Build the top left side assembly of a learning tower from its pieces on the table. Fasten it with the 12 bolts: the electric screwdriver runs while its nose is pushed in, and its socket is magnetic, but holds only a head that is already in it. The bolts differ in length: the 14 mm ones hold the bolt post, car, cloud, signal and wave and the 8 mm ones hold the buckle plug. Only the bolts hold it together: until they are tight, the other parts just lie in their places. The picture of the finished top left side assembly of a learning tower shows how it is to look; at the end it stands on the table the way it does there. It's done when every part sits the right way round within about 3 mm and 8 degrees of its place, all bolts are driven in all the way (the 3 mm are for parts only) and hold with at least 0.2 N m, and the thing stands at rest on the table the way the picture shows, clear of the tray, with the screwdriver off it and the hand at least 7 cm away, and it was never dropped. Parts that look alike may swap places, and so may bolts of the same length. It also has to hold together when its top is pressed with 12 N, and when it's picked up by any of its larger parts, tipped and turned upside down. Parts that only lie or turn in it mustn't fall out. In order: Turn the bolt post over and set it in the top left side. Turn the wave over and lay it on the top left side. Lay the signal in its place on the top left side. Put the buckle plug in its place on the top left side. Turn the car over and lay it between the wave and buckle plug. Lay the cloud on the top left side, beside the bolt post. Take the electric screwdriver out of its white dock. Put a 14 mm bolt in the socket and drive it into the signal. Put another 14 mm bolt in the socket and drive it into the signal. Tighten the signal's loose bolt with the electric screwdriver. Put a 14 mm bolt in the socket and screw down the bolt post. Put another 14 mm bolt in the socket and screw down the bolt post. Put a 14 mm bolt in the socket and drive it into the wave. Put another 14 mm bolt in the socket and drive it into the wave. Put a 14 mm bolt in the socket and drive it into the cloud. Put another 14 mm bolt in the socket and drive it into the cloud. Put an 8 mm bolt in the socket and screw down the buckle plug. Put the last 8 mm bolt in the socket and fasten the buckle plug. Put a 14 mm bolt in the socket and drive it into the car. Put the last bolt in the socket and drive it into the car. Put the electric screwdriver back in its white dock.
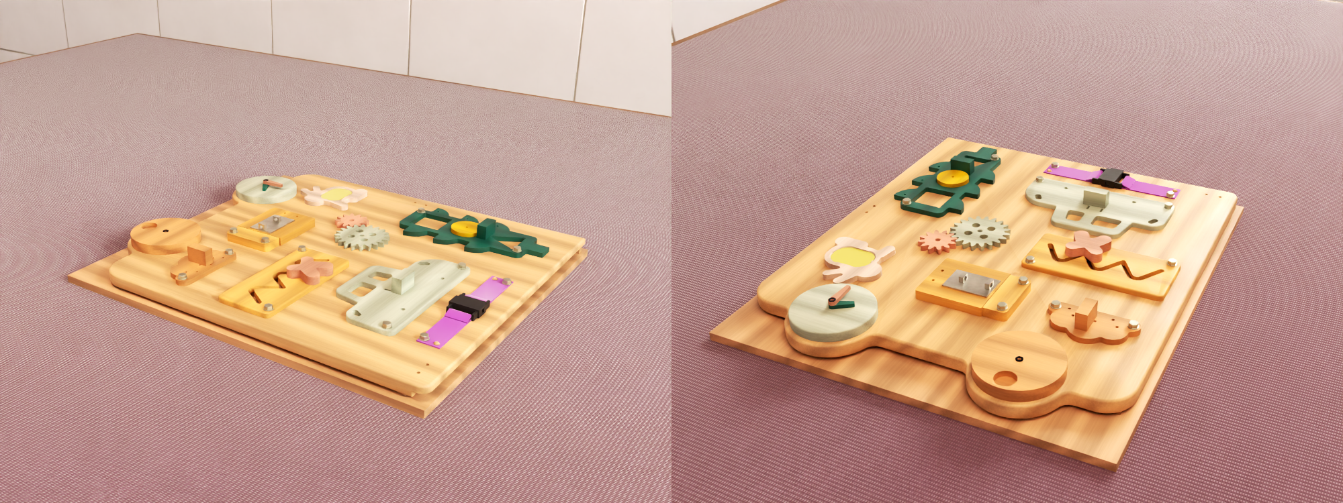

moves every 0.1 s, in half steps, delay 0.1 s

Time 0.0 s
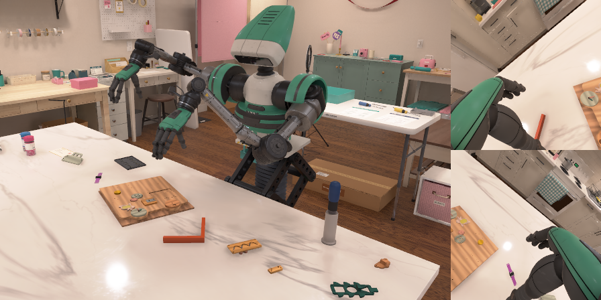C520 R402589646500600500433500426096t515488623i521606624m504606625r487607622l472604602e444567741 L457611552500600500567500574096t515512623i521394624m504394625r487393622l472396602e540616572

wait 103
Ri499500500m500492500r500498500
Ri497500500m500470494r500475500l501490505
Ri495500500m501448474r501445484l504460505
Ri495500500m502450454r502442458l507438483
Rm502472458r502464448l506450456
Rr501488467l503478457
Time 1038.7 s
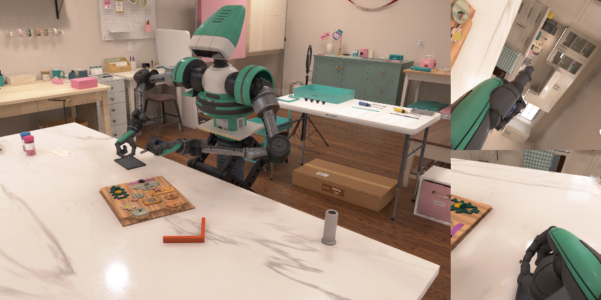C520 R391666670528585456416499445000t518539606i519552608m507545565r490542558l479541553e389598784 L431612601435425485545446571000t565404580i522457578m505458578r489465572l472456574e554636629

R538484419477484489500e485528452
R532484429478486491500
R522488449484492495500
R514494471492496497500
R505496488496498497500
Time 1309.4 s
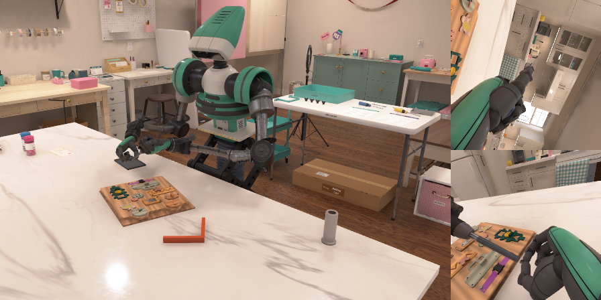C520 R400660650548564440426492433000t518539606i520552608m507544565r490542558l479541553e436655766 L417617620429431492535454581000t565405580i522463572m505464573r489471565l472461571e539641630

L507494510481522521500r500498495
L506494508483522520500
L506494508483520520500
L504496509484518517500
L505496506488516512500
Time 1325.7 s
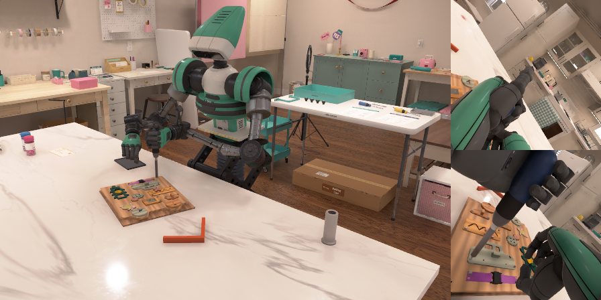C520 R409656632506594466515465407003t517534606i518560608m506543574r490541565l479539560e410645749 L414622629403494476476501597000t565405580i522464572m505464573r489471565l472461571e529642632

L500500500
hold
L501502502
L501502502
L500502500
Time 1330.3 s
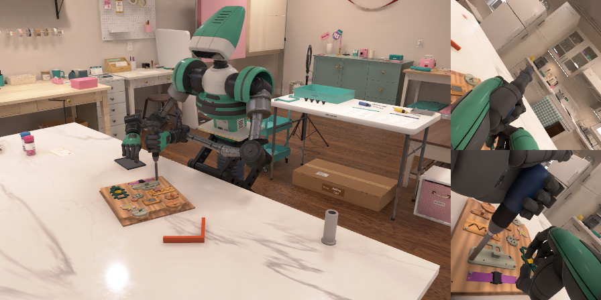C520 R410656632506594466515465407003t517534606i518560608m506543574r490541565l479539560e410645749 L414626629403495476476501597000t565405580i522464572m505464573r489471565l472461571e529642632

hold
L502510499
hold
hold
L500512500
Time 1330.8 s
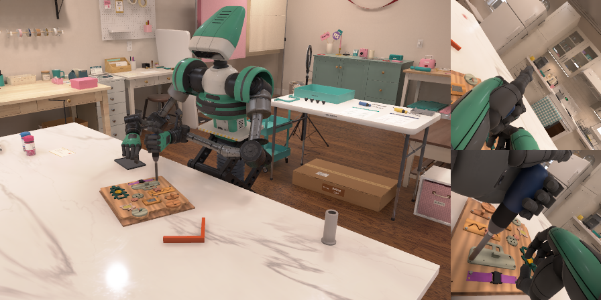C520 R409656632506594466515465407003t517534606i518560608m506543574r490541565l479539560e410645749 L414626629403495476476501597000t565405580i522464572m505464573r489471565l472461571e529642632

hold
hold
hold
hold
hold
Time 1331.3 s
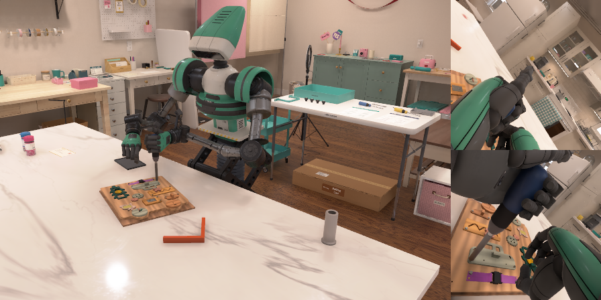C520 R409656632506594466515465407003t517534606i518560608m506543574r490541565l479539560e410645749 L414626629403495476476501597000t565405580i522464572m505464573r489471565l472461571e529642632

hold
hold
hold
L502512499
hold
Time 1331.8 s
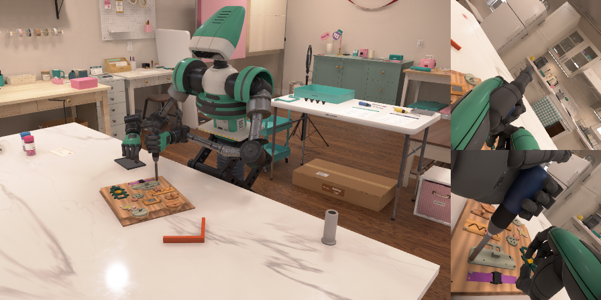C520 R409656632506594466515465407003t517534606i518560608m506543574r490541565l479539560e410645749 L414627629403495476476501597000t565405580i522464572m505464573r489471565l472461571e529642632

hold
hold
hold
hold
hold
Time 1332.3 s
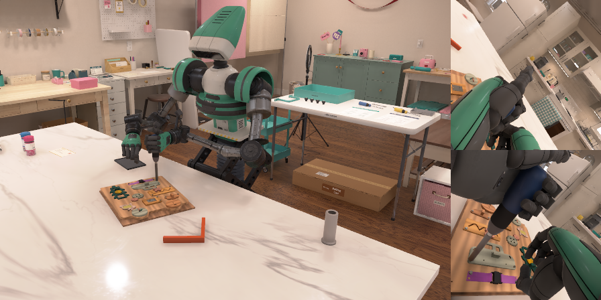C520 R409656632506594466515465407003t517534606i518560608m506543574r490541565l479539560e410645749 L414627629403495476476501597000t565405580i522464572m505464573r489471565l472461571e529642632

hold
L500512500
hold
hold
hold
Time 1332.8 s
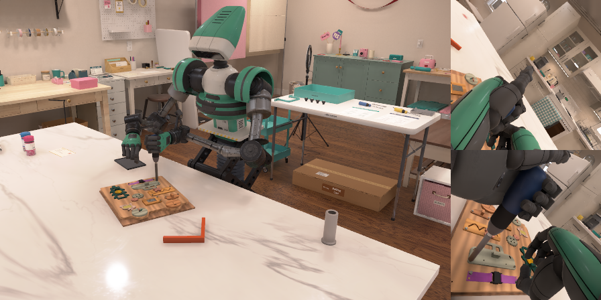C520 R410656632506594466515465407003t517534606i518560608m506543574r490541565l479539560e410645749 L414627629403495476476501597000t565405580i522464572m505464573r489471565l472461571e529642632

hold
hold
hold
hold
L500512500
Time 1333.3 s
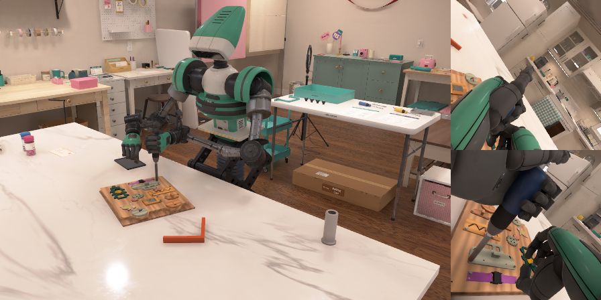C520 R409656632506594466515465407003t517534606i518560608m506543574r490541565l479539560e410645749 L414627629403495476476501597000t565405580i522464572m505464573r489471565l472461571e529643632

hold
L500512500m500499493
Li500499494
hold
hold
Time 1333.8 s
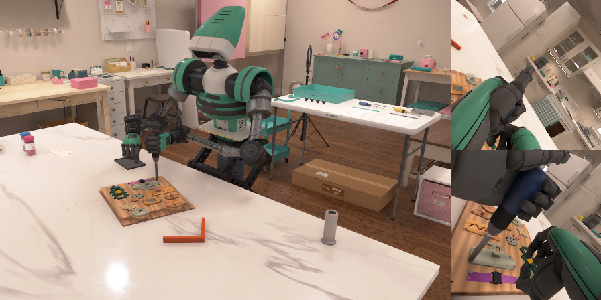C520 R409656632506594466515465407003t517534606i518560608m506543574r490541565l479539560e410645749 L414627629403495476476501597000t565405580i522464572m505464573r489471565l472461571e529643632

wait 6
L502508499499498503500
L501504497499494503500
L503498496501494502500
L504492498501494502500
L502488499499494503500
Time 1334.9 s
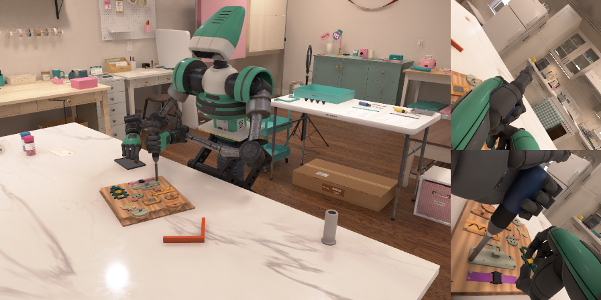C520 R409656632506594466515465407003t517534606i518560608m506543574r490541565l479539560e410645749 L414626629404495474474501596000t565405580i522464572m505464573r489471565l472461571e528643633

L502484499498496501500
L501484502
L501492502
hold
hold
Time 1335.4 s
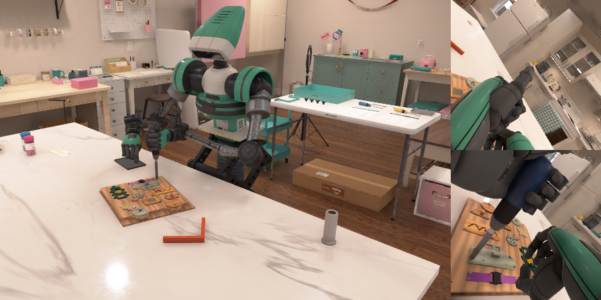C520 R409656632506594466515465407003t517534606i518560608m506543574r490541565l479539560e410645749 L415624629404494471471501596000t565405580i522464572m505464573r489471565l472461571e527643633

hold
L500494500
L500484500
L502474499
L501470502
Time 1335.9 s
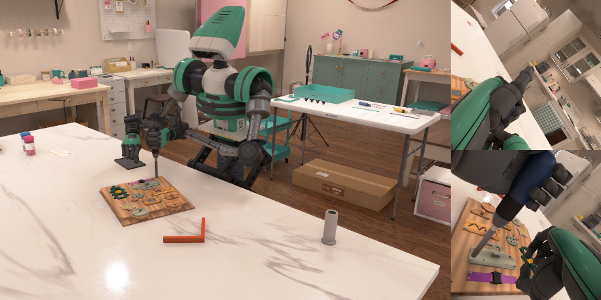C520 R409656632506594466515465407003t517534606i518560608m506543574r490541565l479539560e410645749 L414622628404494471471501596000t565405580i522464572m505464573r489471565l472461571e527643633

L501476502
Le496494493
hold
L500498500
hold
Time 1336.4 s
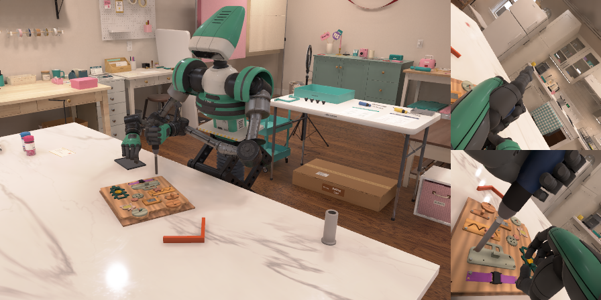C520 R409656631506594466515465407003t517534606i518560608m506543574r490541565l479539560e410645749 L415618628404494471471501596000t565405580i522464572m505464573r489471565l472461571e526642632

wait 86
R497498504t500498500i499502500
R489490510502504499500
R479480517504510500500t500496501i499504500
R463466529508514498500t500494502i499506500
R451454540510520497500t500496500i500503500
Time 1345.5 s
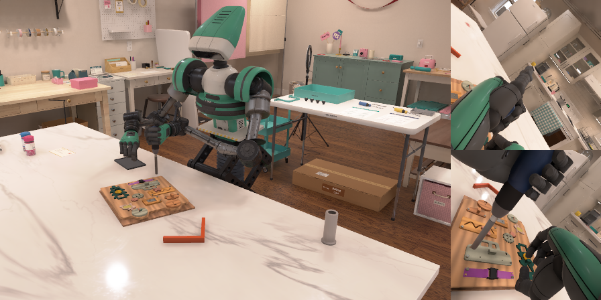C520 R405653635504595469509468406010t517529607i517565608m507544574r490541565l479539560e408643751 L415618628404494471471501596000t565405580i522464572m505464573r489471565l472461571e526642632

R442446545512524496500t499493501i499507500
R438444546513524498500t500497499i500503500
R438440546514524497500t499492501i499507500
R439440548514524497500t500497500i500502500
R439442548513524498500t498493500i499507500
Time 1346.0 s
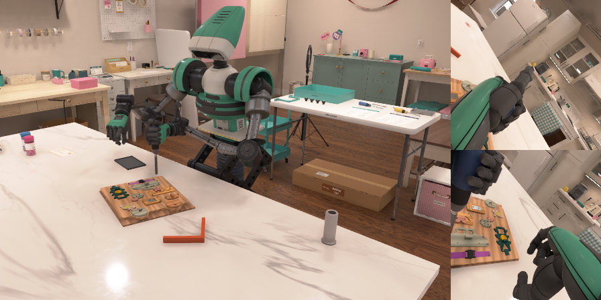C520 R389639647501598478488478403021t517521607i517572608m506544574r490541565l479539560e402638754 L415618628404494471471501596000t565405580i522464572m505464573r489471565l472461571e526642632

R439442548513524498500t499498499i499503500
R438442546514524497500t499493503i499507503
R440442545514524497500t500497501i500503500
R438442546514526497500t499492508i499507508
R439442548513524498500t499496505i499505506
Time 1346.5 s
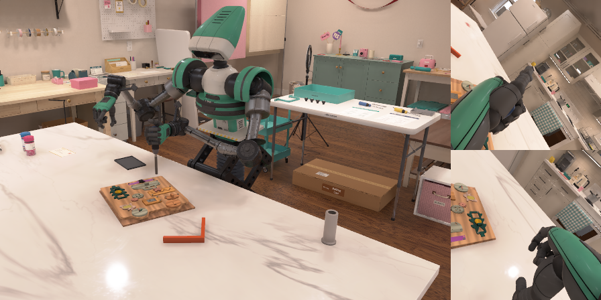C520 R372624660500599490466490406032t516515609i516579609m506544574r490541565l479539560e394629754 L415618628404494471471501596000t565405580i522464572m505464573r489471565l472461571e526642632

R444446545513522498500t500493510i500509513
R451454540510520497500t500498504i500502503
R465466529508516498500t500495507i500502507
R478480518504510500500t501491506i500509504
R490490507503504501500t500485505i500512504
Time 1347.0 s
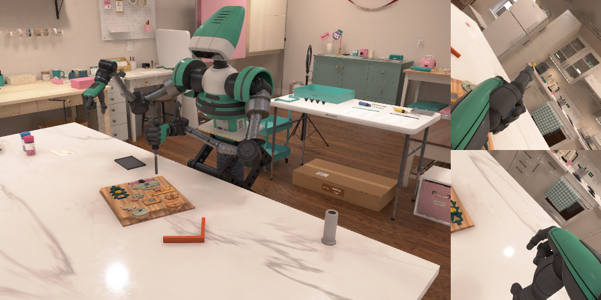C520 R359612670501600499449500414049t515504623i515592625m506544574r490541565l479539560e388618753 L415618628404494471471501596000t565405580i522464572m505464573r489471565l472461571e526642632

Rt501485501i500513499
Ri500508498
Rt500495499
R501500502i501503499
hold
hold
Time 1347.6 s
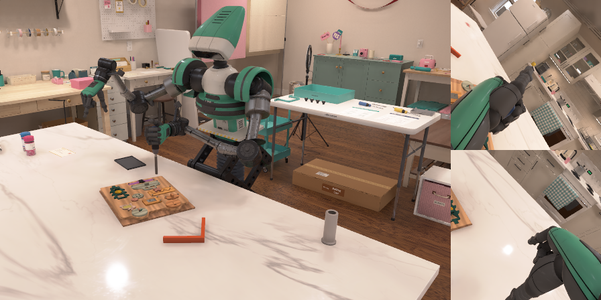C520 R359612670500600500449500414070t516488623i515603625m506544574r490541565l479539560e387618753 L415618628404494471471501596000t565405580i522464572m505464573r489471565l472461571e526642632

hold
hold
hold
hold
hold
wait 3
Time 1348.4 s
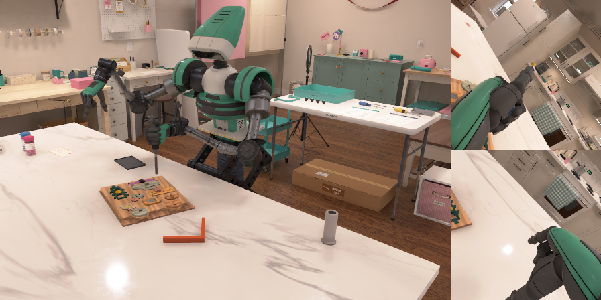C520 R359612670500600500449500414071t515488623i516604624m506544574r490541565l479539560e387618753 L415618628404494471471501596000t565405580i522464572m505464573r489471565l472461571e526642632

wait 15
L500496500
L500482500
L500460500
L500434500
L500414500e470482488
L500400500
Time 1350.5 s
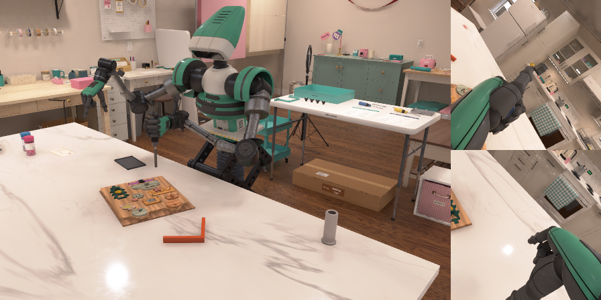C520 R359612670500600500449500414071t515488623i516604624m506544574r490541565l479539560e387618753 L414605628404494471471501596000t565405580i522464572m505464573r489471565l472461571e521640630

L502396499
L511406490500496500500e462474486
L522420478500492500500
L542448455500486500500
L561472434500480500500e533490477
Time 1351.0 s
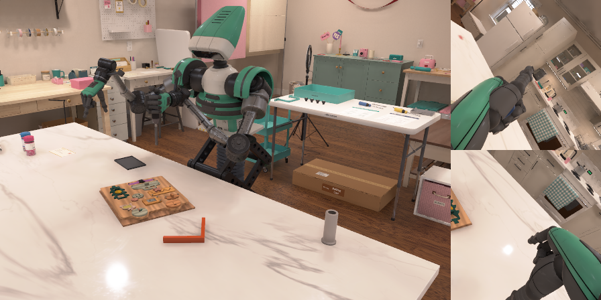C520 R358612671500600500449500414071t515488623i516604624m506544574r490541565l479539560e387618753 L418583624406494467467501594000t565405580i522464572m505464573r489471565l472461571e514635628

R502498499 L572490420500476500500
L576496415500474500500e554510491
L577498417500472500500
L577498417502472499500
L580498418499472498500
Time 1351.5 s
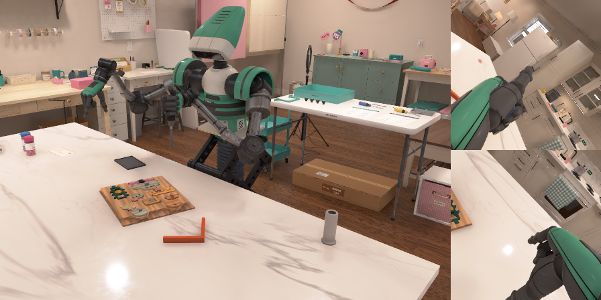C520 R358612670500600500449500414071t515488623i516604624m506544574r490541565l479539560e387618753 L440581600417494445445501583000t565405580i522464572m505464572r489471565l472461571e530635623

L580500418499472498500
L580498418500472500500e546508508
L582496417502472499500
L582498417502472499500
L583498416502472499500
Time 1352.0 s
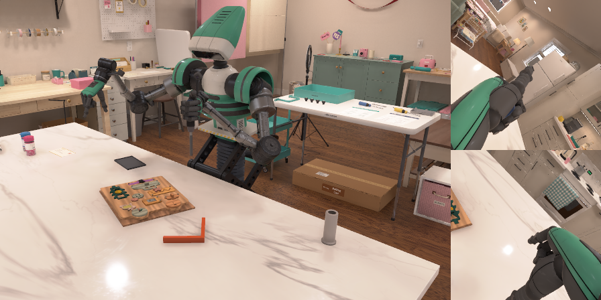C520 R359612670500600500449500414071t515488623i516604624m506544574r490541565l479539560e387618753 L461581579431494428428501569000t565405580i522464572m505464572r489471565l472461571e542635624

L584498418500470500500
L584500418500470500500
L584500418502472499500e538482497
L586498417502472499500
L584496418503472501500e526482494
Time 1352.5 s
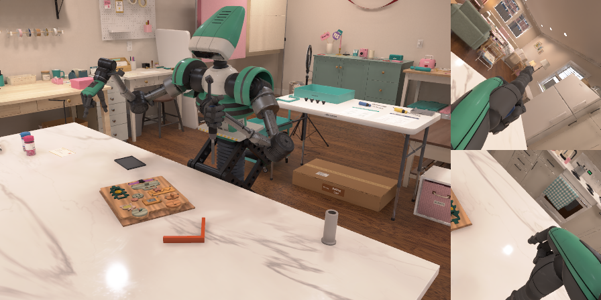C520 R358612670500600500449500414071t515488623i516604624m506544574r490541565l479539560e387618753 L485581556451494413413502549000t565405580i522464572m505464572r489471565l472461571e554631624

L583498419503472501500
L583498421502472499500
L584498422500472500500e513482491
L584498422500472500500
L585498424502472499500
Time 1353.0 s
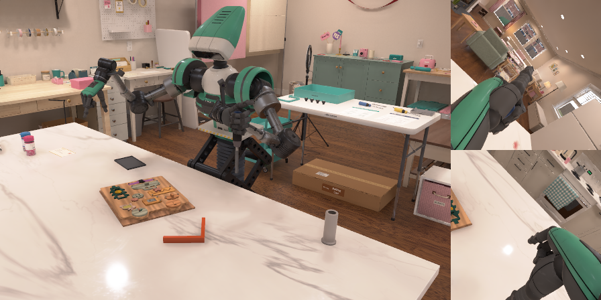C520 R359612670500600500449500414071t515488623i516604624m506544574r490541565l479539560e387618753 L509580535475493404403501525000t565405580i522464572m505464572r489471565l472461571e560627622

L584502427502472499500e498482487
L579510434502474499500
L561528447503480501500
L540540464503486501500
L520542481e502504504
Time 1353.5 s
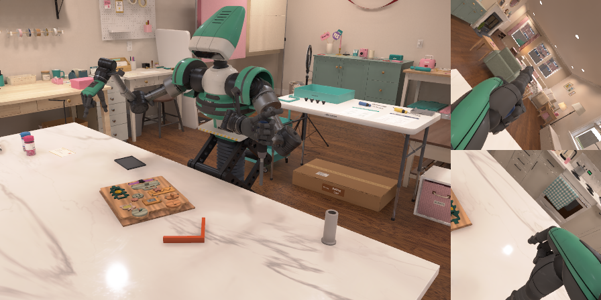C520 R359612670500600500449500414071t515488623i516604624m506544574r490541565l479539560e387618753 L530586517497494400400501503000t565405580i522464572m505464572r489471565l472461571e560624620

L505534493
L500518500
hold
hold
hold
hold
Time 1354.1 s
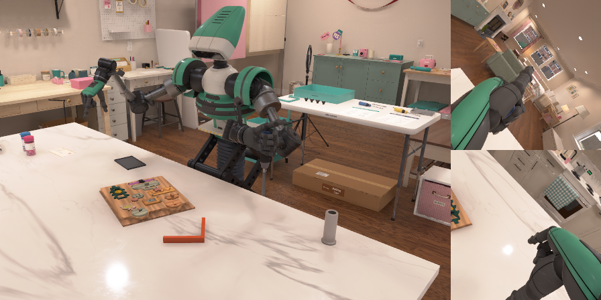C520 R359612670500600500449500414071t515488623i516604624m506544574r490541565l479539560e387618753 L531590516498494400400501502000t565405580i522464572m505464572r489471565l472461571e560625621

L501500502500500500500i500499496m500499496r500498497
Li500494497m500496500r499493500l500498494
L500498500i500491497m500491500r499487503l499496493
Li500488499m500488501r499485503l499494491
Li501490498m500491500r499486501l499495490
Li500498500m500498501r500498501l500499499
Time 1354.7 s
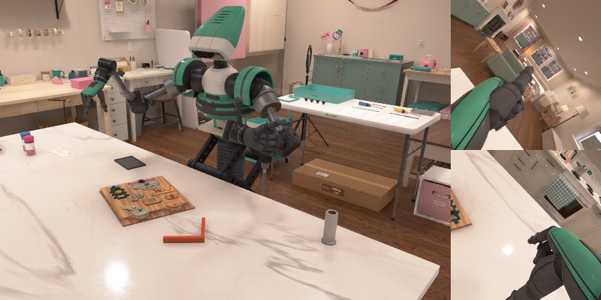C520 R359612670500600500449500414071t515488623i516604624m506544574r490541565l479539560e387618753 L531591516498494400400501502000t565405580i522457576m505458577r489464571l472457572e560625621

Lt499499500i500499500m500499500r500498501l500500499
Lt498499500l500500499 B499501500
Lt496498499i500500499m500499499r500499500l500500499 B495505500
Lt496498499i500500498r500499499 B489512500
Lt495498499m500500498 B483519500
